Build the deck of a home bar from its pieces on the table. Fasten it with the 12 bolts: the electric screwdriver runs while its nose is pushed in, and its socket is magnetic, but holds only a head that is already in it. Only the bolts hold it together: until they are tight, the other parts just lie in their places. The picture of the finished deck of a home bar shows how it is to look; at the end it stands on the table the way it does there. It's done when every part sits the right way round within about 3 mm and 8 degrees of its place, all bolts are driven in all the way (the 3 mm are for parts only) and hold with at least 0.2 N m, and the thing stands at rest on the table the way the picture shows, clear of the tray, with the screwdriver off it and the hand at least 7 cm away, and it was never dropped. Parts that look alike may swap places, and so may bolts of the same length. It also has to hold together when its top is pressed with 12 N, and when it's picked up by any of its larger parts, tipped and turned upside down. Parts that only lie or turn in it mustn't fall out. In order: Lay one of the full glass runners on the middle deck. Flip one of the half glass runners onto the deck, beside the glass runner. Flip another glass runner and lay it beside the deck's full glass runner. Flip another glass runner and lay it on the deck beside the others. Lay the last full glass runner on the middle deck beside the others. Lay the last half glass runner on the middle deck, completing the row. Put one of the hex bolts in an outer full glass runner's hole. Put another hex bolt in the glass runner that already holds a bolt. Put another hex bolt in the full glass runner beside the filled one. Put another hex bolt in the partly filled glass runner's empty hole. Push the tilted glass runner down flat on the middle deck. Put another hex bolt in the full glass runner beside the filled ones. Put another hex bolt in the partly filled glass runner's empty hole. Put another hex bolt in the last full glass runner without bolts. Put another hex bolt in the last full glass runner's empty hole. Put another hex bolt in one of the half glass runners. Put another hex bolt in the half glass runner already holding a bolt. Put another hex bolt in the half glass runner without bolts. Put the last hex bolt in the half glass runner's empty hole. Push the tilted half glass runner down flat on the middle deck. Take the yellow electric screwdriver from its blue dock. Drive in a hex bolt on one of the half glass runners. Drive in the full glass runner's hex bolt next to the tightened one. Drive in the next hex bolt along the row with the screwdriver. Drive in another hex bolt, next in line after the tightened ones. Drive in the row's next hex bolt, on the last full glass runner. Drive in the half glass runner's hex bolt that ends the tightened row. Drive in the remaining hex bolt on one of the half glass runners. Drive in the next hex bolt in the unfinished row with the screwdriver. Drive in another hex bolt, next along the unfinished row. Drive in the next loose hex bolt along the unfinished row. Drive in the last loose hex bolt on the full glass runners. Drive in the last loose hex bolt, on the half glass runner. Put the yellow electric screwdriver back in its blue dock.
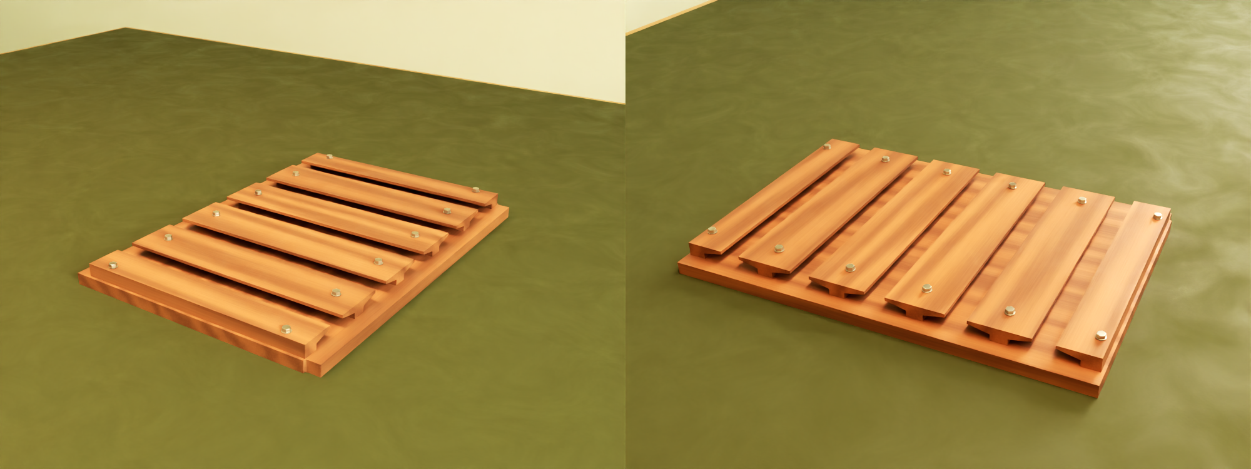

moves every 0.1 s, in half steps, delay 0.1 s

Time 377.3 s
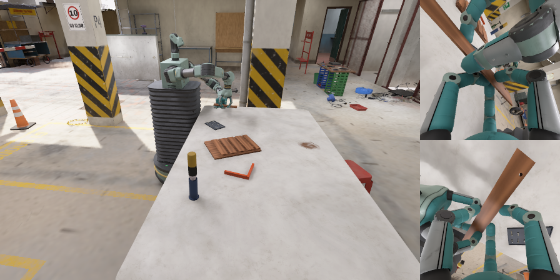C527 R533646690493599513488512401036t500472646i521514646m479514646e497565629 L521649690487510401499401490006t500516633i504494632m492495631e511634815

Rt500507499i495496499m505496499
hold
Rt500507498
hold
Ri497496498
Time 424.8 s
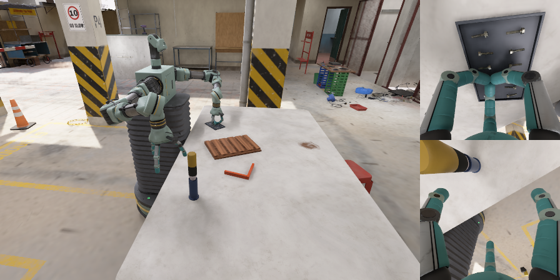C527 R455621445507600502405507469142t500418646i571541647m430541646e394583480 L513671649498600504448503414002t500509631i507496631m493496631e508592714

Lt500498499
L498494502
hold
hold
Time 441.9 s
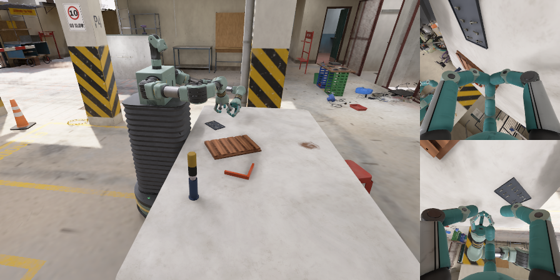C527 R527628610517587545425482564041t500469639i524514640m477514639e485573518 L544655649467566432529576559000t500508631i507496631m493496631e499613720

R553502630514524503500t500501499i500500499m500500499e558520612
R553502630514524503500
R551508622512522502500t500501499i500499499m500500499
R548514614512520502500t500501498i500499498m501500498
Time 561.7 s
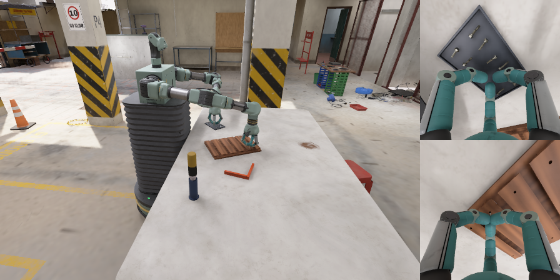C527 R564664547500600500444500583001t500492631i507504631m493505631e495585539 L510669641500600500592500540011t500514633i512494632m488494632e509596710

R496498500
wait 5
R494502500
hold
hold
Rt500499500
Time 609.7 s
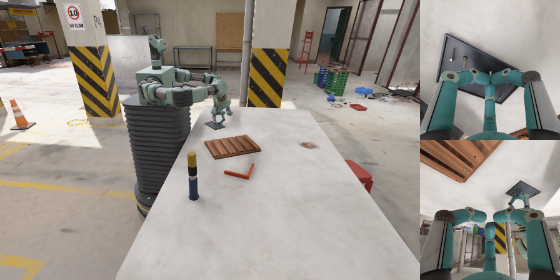C527 R528624585525582551441471575013t500485633i513507632m488507632e468572501 L515670644499600500600501503001t500509631i508496631m493496631e508598712

L538482499498492498500
L558482500500486498500
L584484499500478500500
L600490500500472500500
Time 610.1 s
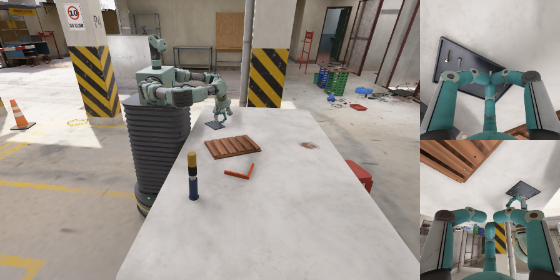C527 R528624585525582551441471575013t500485633i513507632m488507632e468572501 L520668644500600500600500506001t500509631i508496631m493496631e508596712

L604496500500470500500
L594506502500470500500
L572514503500476498500
L550522504500482498500
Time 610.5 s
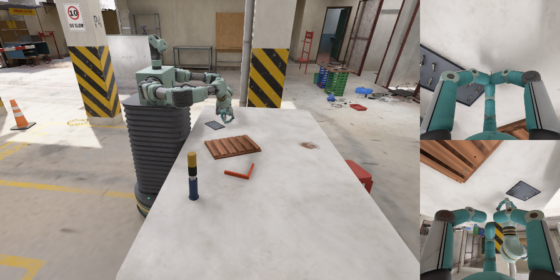C527 R528624585525582551441471575013t500485633i513507632m488507632e468572501 L536668644499600500597501522001t500509631i508496631m493496631e510596707

L530524503
L514524503
L504518500
L500512500t500498499m501501499
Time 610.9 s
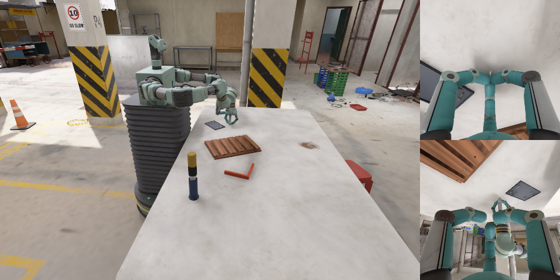C527 R528624585525582551441471575013t500485633i513507632m488507632e468572501 L541671644500600500596500528001t500509631i508496631m493496631e510598706

Lt500499500i499501500
Lt500501500i501500500m499500500
Lt500502500i502499500m498499500
hold
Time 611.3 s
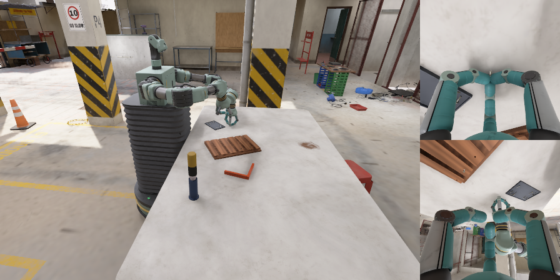C527 R528624585525582551441471575013t500485633i513507632m488507632e468572501 L542673644500600500596500528002t500509632i508496631m493496631e510599706

Li501499500
Lt500502501i502498501m497498501
Lt500502501i502498501m497498501
L496494502t500502501
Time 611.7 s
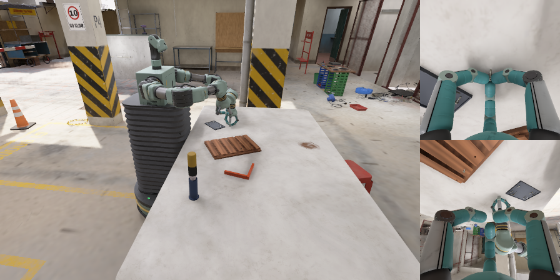C527 R528624585525582551441471575013t500485633i513507632m488507632e468572501 L542673644500600500596500528006t500511632i509495631m491495631e510599706

L496490502500498500500i502499501
L498488502500494500500t500501500
L502486498502476498500
L506486496504452496500
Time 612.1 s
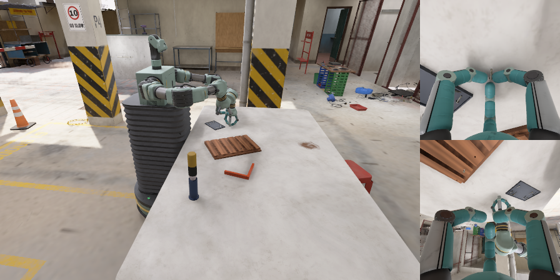C527 R528624585525582551441471575013t500485633i513507632m488507632e468572501 L542672644500600500596500529011t500513633i512493632m488493632e510599706

L514486491508422492500
L518490489510398490500
L520492489512382488500
L521494487512378488500
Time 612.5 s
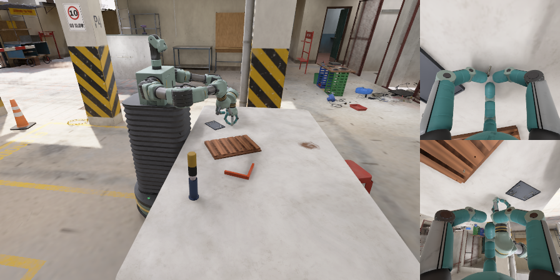C527 R528624585525582551441471575013t500485633i513507632m488507632e468572501 L543670643502600504582496558011t500514633i512493632m488493632e511599703

L518494491510392488500
L514496491508414490500
L508496494506444494500
L504496498
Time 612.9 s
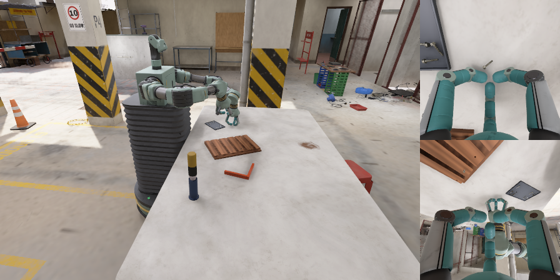C527 R528624585525582551441471575013t500485633i513507632m488507632e468572501 L547670642503599511536488593012t500514633i512493632m488493632e512601697

hold
L498496502500496498500
hold
hold
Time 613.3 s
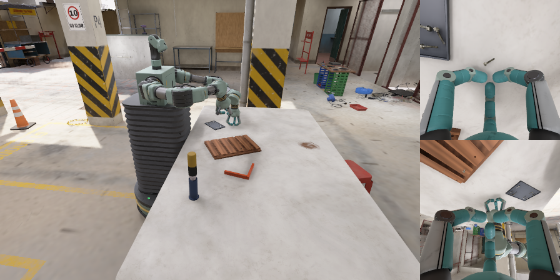C527 R528624585525582551441471575013t500485633i513507632m488507632e468572501 L547670641503599513523486596012t500514633i512493632m488493632e513601695

hold
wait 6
L494498510
L485498525500502500500
L476500539
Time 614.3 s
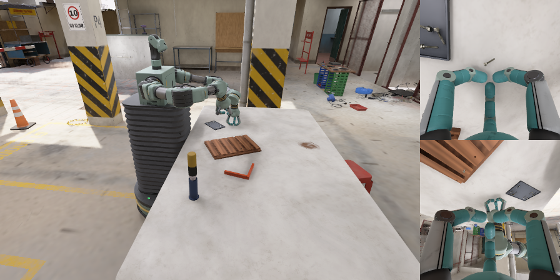C527 R528624585525582551441471575013t500485633i513507632m488507632e468572501 L547670641503599513523486596012t500514633i512493632m488493632e513601695

L472502547500504500500
L476508541
L483514527
L491516514
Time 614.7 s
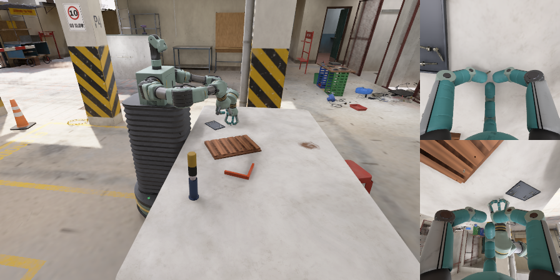C527 R528624585525582551441471575013t500485633i513507632m488507632e468572501 L544670647504599513524486596012t500514633i512493632m488493632e511601702

L496512506
L498508502
L498504502
L498504502
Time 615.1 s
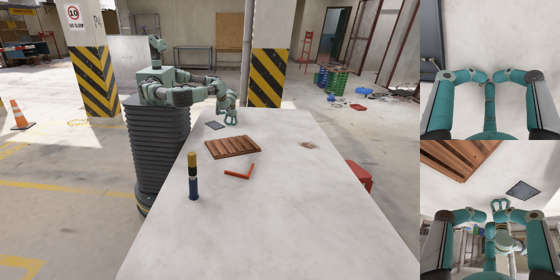C527 R528624585525582551441471575013t500485633i513507632m488507632e468572501 L543673649503599513525486596011t500514633i512493632m488493632e510603703

Lt500499500i500500501m500500501
Lt500498499i499501500m501501500
L498502502500498500500t500497498i496502498m504502498
Lt500496498i494503497m506503497
L498502502500500500500t500496498i494503497m506503497
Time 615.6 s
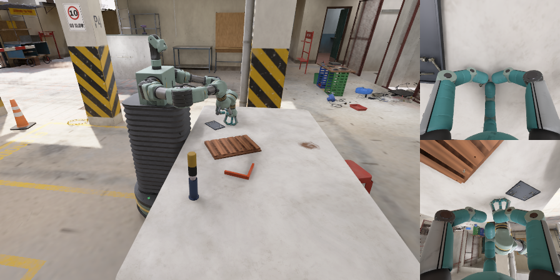C527 R528624585525582551441471575013t500485633i513507632m488507632e468572501 L543673649503599513525486596006t500511631i510495631m491495631e510603704

Li497502499
L498500502500500500500t500499500i499500500m501500500
L498500502500498500500t500499500m501500500
Li498500500
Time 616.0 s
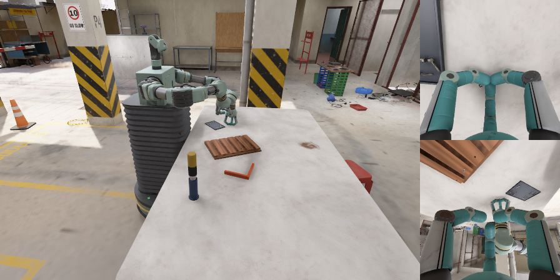C527 R528624585525582551441471575013t500485633i513507632m488507632e468572501 L543673649503599513525487596001t500509631i508496630m493496630e510603704

Lm502501500
Lt500499500i498501500
hold
Lt500498500
hold
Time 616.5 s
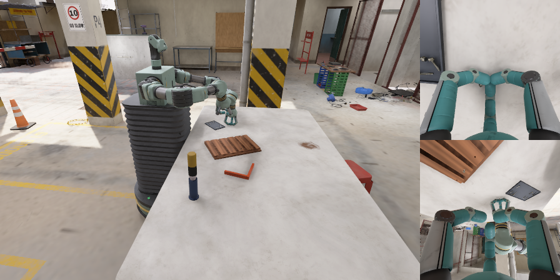C527 R528624585525582551441471575013t500485633i513507632m488507632e468572501 L543673649503599513524487596000t500508631i507496630m493496630e510603704

hold
Lt500498499i497501499m503501499
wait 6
L500500502
L500496502
L500484500
L500468498498500500500
L497450486492502502500t500498499
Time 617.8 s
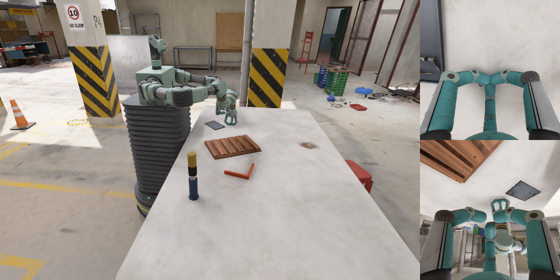C527 R528624585525582551441471575013t500485633i513507632m488507632e468572501 L543673649503599513524487596000t500508631i507496631m493496631e510603704

L495438470482504505500
L490438446465506513500
R498498502 L489442422449510518500
R502500510 L488456399435514524500
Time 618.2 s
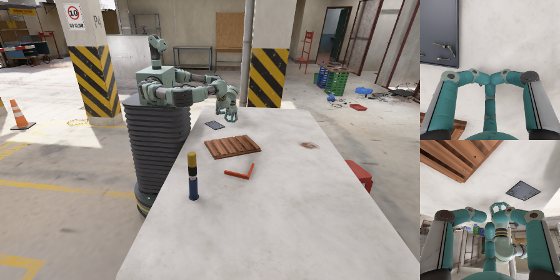C527 R528623585525582551441471575013t500485633i513507632m488507632e468572501 L542664644500600503526497597000t500508632i507496631m493496631e511600704

R507504520 L486466383425516527500
R516510541 L487472373419518529500
R526518559 L487474369417516531500
R533530575 L487476377419516527500
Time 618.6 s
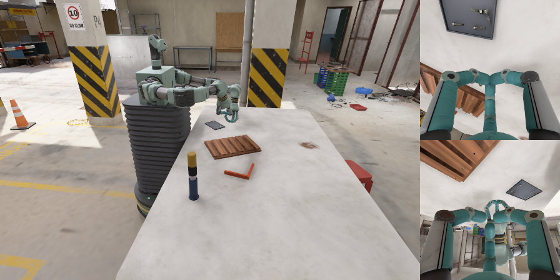C527 R530625588525582551441471575013t500485633i513507632m488507632e470572502 L540659625485593467531537588000t500508632i507496631m493496631e509607703

R537540583500500498500 L488480391427514525500
R533546577e560524564 L489484416441510520500
R528546565 L490486438457508514500
R518540547 L494490460474504509500
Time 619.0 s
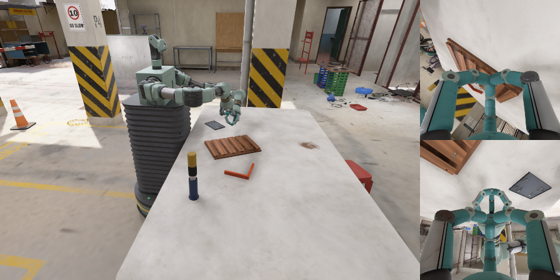C527 R536631600525582551441471575013t500485633i513507632m488507632e479575511 L538656608470572438530569566000t500508632i507496631m493496631e507617696

R511532530 L495492480486502503500
R505520518
hold
hold
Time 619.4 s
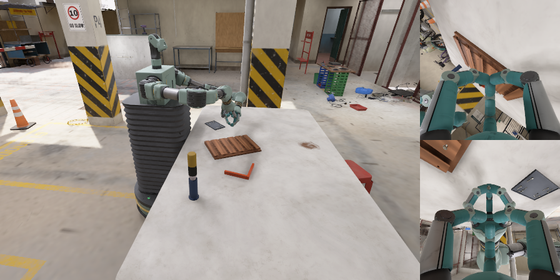C527 R538636605525582551441471575013t500485633i513507632m488507632e484578517 L538655604467566432529575559000t500508632i507496631m493496631e506620693

hold
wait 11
R496506498
R494520492
R493538486
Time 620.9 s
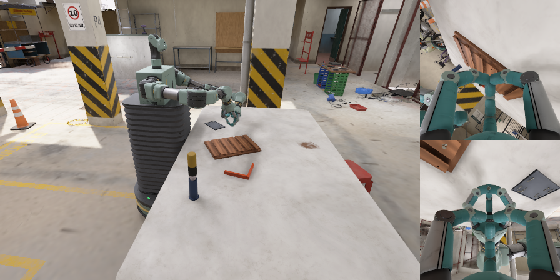C527 R538636605525582551441471575013t500485633i513507632m488507632e484578517 L538655604467566432529575559000t500508632i507496631m493496631e506620693

R491554480
R493560484
R496558490
R500550502
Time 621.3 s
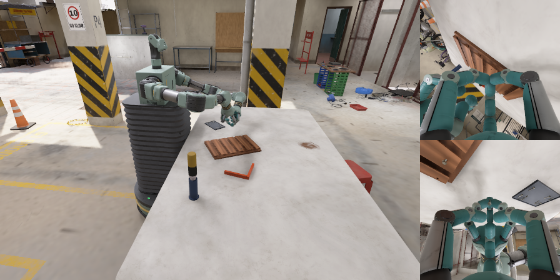C527 R537644602525582551441471575013t500485633i513507632m488507632e483582515 L538655604467566432529575559000t500508632i507496631m493496631e506620693

R504540508500498500500
R504528512
R504518512
hold
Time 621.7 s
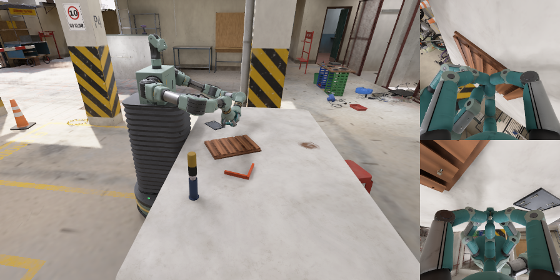C527 R538651603525582551440471575013t500485633i513507632m488507632e483587516 L538655604467566432529575559000t500508632i507496631m493496631e506620693

R500502506
L496498500
hold
hold
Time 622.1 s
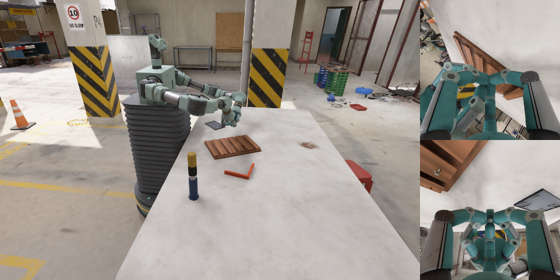C527 R538652603525582551440471575013t500485632i513507632m488507632e484588517 L538655604467566432529575559000t500508632i507496631m493497631e506620693

hold
Ri501501501
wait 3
R498498504500502500500
R498500504t500500501
hold
hold
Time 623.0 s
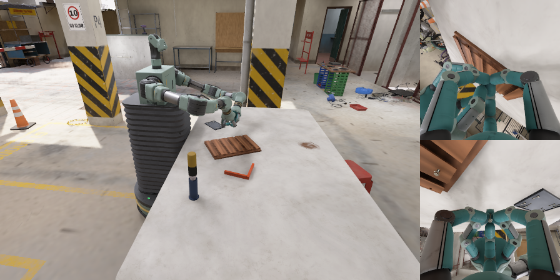C527 R538652604525582551441471575014t500485632i514507633m488507632e484588517 L538655604467566432529575559000t500508632i507496631m493497631e506620693

Ri499501500
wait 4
Rt500501499i498500499m501500500
Rt500503498i496498497m503498498
Rt500506497i493496496m507496496
Rt500507496i491495494m508495494
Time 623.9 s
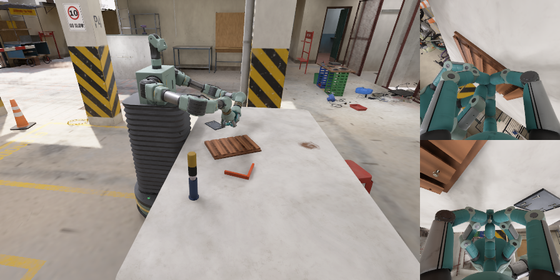C527 R538652604525582551441471575012t500486632i513507632m488507632e484588517 L538655604467566432529575559000t500508632i507496631m493497631e506620693

Rm507496496
Rt500504499i495497498
R498498502i496499499m503498499
Rt500501501i499501501m501500501
